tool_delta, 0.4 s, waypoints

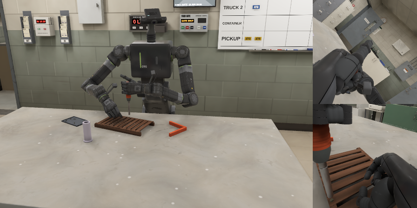R -213 570 1497, 57 82 -5, 22 -21 -95, 7, tips 17 31 107, 18 62 108, 6 44 74, -10 40 66, -21 39 60. L -218 381 1590, -82 -8 56, 55 11 83, 0, tips 68 -94 80, 22 -40 72, 5 -34 64, -12 -32 62, -28 -42 72. Base. Camera 618, 0 31 95, 100 1 0

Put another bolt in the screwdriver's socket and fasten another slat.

R502500498500500500500t500500500i500499500m500500500r500500499l500501499 L506499500500499500500t497499500i500499495m500497495r500497496l500500499 B500500500
